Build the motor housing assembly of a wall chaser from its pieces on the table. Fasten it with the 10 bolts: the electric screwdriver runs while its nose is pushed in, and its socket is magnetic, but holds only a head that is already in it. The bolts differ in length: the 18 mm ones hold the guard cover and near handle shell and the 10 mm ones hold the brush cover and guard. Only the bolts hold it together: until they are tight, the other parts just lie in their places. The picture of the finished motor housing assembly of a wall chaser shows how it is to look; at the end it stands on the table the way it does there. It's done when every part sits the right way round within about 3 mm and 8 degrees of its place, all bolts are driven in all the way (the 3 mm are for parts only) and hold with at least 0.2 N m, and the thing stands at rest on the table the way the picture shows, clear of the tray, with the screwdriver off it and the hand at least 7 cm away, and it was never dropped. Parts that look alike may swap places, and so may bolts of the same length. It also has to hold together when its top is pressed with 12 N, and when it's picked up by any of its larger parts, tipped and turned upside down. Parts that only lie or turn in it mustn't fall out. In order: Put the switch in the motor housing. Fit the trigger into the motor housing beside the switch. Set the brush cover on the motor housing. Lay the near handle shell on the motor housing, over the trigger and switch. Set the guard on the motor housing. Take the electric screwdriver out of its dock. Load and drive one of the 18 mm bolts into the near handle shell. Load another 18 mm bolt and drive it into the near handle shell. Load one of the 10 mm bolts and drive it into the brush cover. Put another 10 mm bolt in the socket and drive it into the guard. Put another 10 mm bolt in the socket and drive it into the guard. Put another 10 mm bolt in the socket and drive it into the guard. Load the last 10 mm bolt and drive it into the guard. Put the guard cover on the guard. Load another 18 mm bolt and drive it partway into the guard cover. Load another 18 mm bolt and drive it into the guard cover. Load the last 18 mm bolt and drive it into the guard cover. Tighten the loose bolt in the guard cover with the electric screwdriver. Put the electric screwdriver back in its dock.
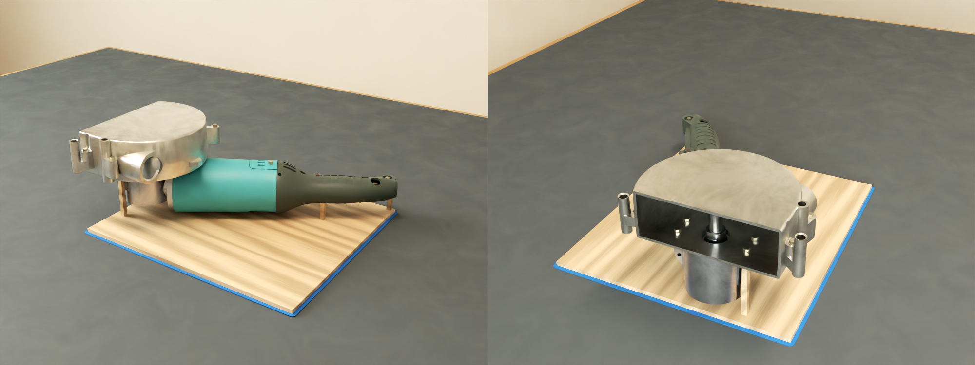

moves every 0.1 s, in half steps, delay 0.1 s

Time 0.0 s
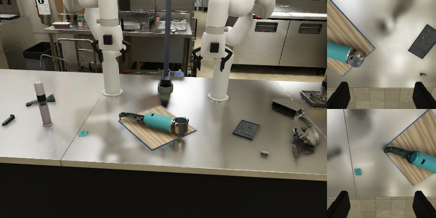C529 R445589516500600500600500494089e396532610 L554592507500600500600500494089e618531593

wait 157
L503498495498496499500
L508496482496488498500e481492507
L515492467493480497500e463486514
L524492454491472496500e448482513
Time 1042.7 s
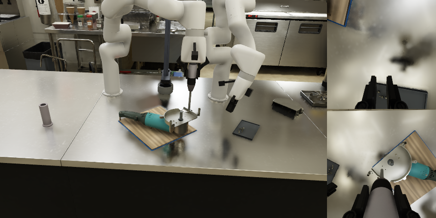C529 R532596495500598481400501506038e450536574 L586644513471595486555528579015e585527606

R498518499 L516506481487526476500
L515506478489526477500
L515506478491528476500
L516506479492530479500
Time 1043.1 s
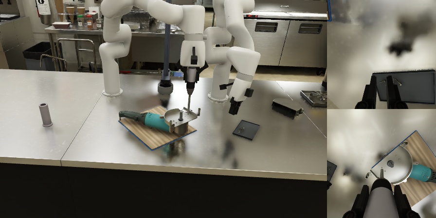C529 R532598495500598481400501506038e450536574 L590645509484597483574523564015e585526603

L516506479491530481500
L516508479493530481500
L515506476495532482500
L516504474494534484500
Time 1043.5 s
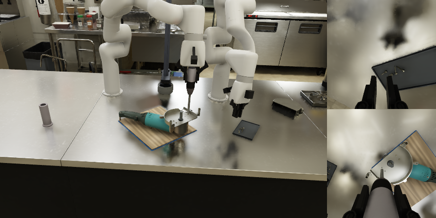C529 R532598495500598481400501506038e450536574 L593646504493598481589515544015e586526598

L515504476495534487500
L517506477497534488500
L515504476497534488500
L515506476498534490500
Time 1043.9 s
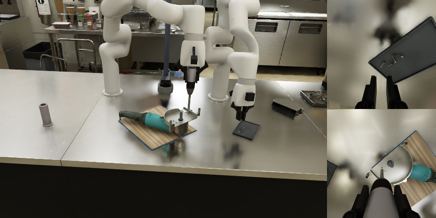C529 R532598495500598481400501506038e450536574 L596647499498598479598507520015e591526593

L515508478500532491500
L517512483499528493500
L511518485498524495500
L507524490499516497500
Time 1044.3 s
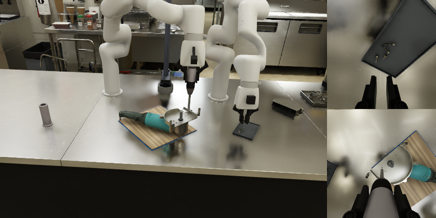C529 R532598495500598481400501506038e450536574 L599650495499598479600501499015e600527587

L503526493501510498500
L503524499
L501518498
L500510500498500499500
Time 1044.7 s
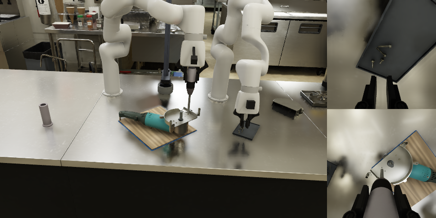C529 R532598495500598481400501506038e450536574 L599655494499598480600500494015e602528582

hold
hold
L500500500
hold
hold
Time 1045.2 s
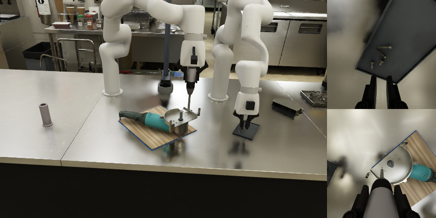C529 R532598495500598481400501506038e450536574 L600655494499598479600500494015e602528582

hold
hold
hold
hold
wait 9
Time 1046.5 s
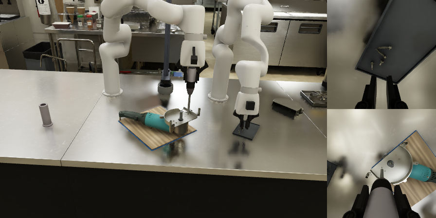C529 R532598495500598481400501506038e450536574 L600655494499598479600500494015e602528582

hold
hold
hold
hold
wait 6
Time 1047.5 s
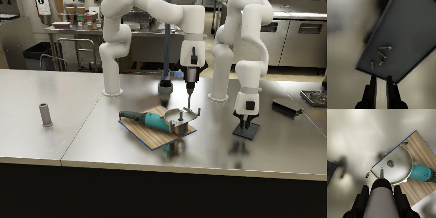C529 R532598495500598481400501506038e450536574 L600655494499598479600500494015e602528582

R500500500
hold
R501502498
R501504498
R499506497
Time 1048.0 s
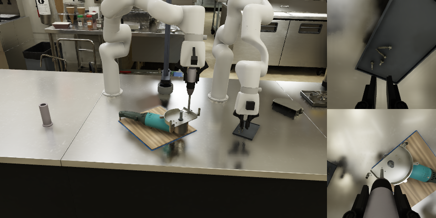C529 R532599494500598481400501506038e450537574 L600655494499598479600500494015e602528582

R499506497
R499508497
R500508500
R500506500
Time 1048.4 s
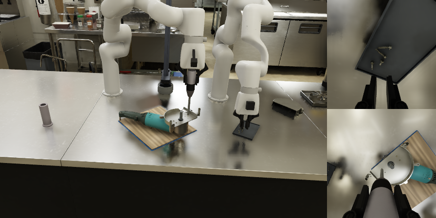C529 R532602494499598481400501506038e450537574 L600655494499598479600500494015e602528582

R500504500
R500504500
R500504500
R500504500
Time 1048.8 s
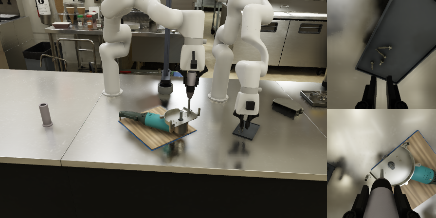C529 R532603494500598481400501506038e450537574 L600655494499598479600500494015e602528582

R500506500
R500508500
R500506500
R499506502
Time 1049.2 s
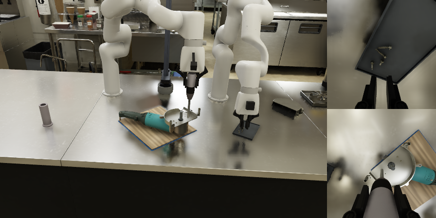C529 R532604494500598481400501506038e450537573 L600655494499598479600500494015e602528582

R500498500
hold
R500498500
hold
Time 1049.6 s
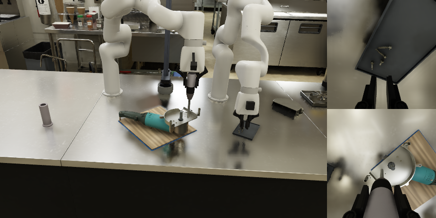C529 R532604494500598481400501506038e450537574 L600655494499598479600500494015e602528582

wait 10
R500500500
R500504500
R499508502
R499510502
R497512501
R497512501
hold
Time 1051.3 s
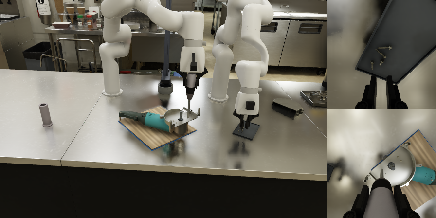C529 R532605494500598481400501506038e450537574 L600655494499598479600500494015e602528582

R497512501
R497514501
hold
R497514501
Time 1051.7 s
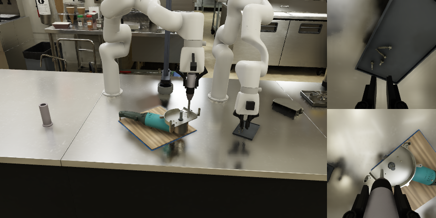C529 R532605494500598481400501506038e450537574 L600655494499598479600500494015e602528582

hold
R497514501
R497516501
hold
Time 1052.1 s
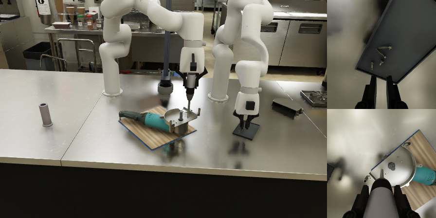C529 R532605494500598481400501506038e450537574 L600655494499598479600500494015e602528582

hold
hold
hold
R497516501
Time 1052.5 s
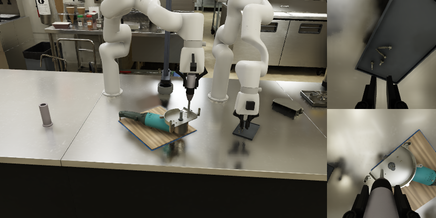C529 R532605494500598481400501506038e450537574 L600655494499598479600500494015e602528582

hold
hold
hold
hold
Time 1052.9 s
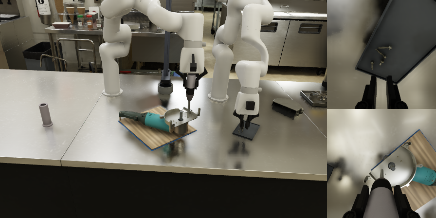C529 R532606494500598481400501506038e450537574 L600655494499598479600500494015e602528582

hold
R497516501
hold
hold
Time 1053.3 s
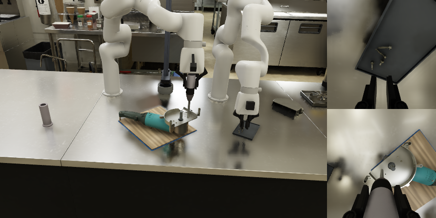C529 R532606494500598481400501506038e450537574 L600655494499598479600500494015e602528582

hold
hold
R497516501
hold
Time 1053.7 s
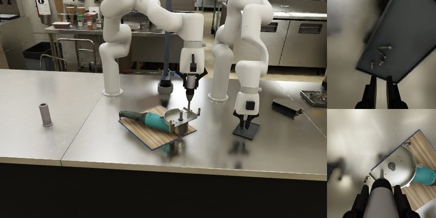C529 R532606494500598481400501506038e450537574 L600655494499598479600500494015e602528582

hold
hold
hold
R497516501
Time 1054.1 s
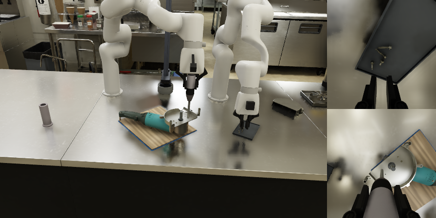C529 R532606494500598481400501506038e450537574 L600655494499598479600500494015e602528582

hold
hold
hold
hold
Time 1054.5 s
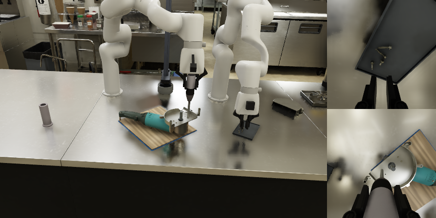C529 R532606494500598481400501506038e450537574 L600655494499598479600500494015e602528582

R497516501
hold
hold
hold
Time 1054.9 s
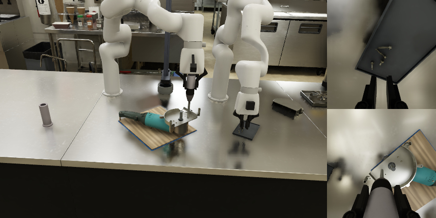C529 R532606494500598481400501506038e450537574 L600655494499598479600500494015e602528582

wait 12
R497514501
R497510501
R497506501
R497502501
R497498501
R497490501
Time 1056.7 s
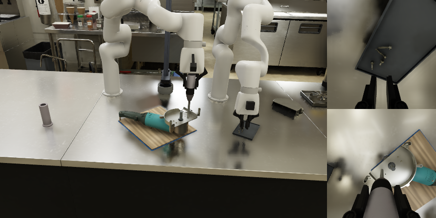C529 R532605494500598481400501506038e450536574 L600655494499598479600500494015e602528582

R497482501
R498472499
R500464500
R502472501
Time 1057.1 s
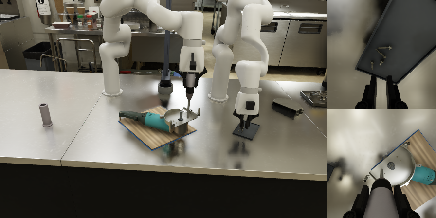C529 R532602494500598481400501506038e449536574 L600655494499598479600500494015e602528582

R501484503
R500486500
R500490500
hold
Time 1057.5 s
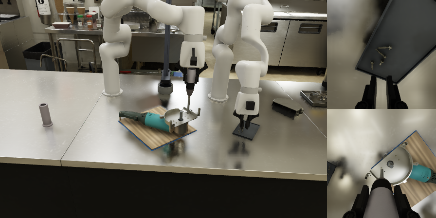C529 R532599494500598481400501506038e450536574 L600655494499598479600500494015e602528582

hold
hold
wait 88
L500496500
L500488500
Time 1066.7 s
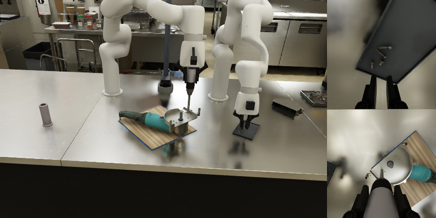C529 R532599494500598481400501506038e450536574 L600655494499598479600500494015e602528582

L497472501e523500531
L498456499
L501442498
L501436498
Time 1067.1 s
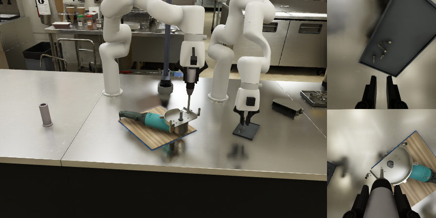C529 R532599494500598481400501506038e450536574 L599647494499598479600500494015e608528591

L503446499
L503462499
L500478500
hold
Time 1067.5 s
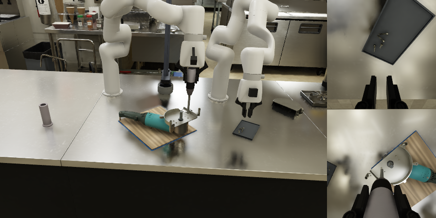C529 R532599494500598481400501506038e450536574 L600638494499598478600500494015e614530598

hold
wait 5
L500500500
L502500501
L509498500502494501500
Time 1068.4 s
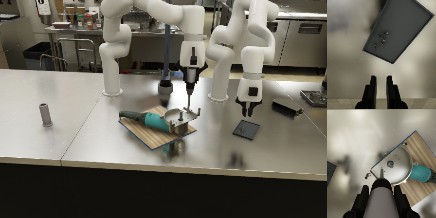C529 R532599494500598481400501506038e450536574 L600638494499598479600500494015e614530598

L520492500504482500500e482494500
L532488502506468501500e461488497
L540488505511454501500e446484493
L540496508514444504500e437484479
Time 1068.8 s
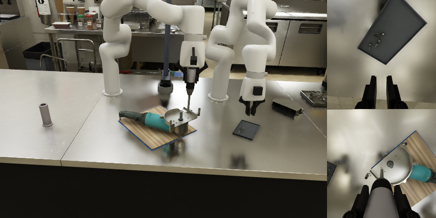C529 R532599494500598481400501506038e450536574 L606636495503599484599500516015e608528598

L533506511518436508500e431486463
L521522516522430515500e436492448
L505538518526426521500
L488552516529428527500
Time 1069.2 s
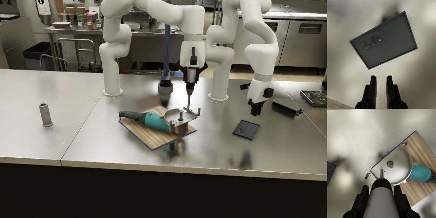C529 R532599494500598481400501506038e450536574 L610640498497600499579503561015e595526588

L473556511529430531500e479510417
R500498500 L458552505526436534500
L451550501522442537500e517518435
L453538496519452535500
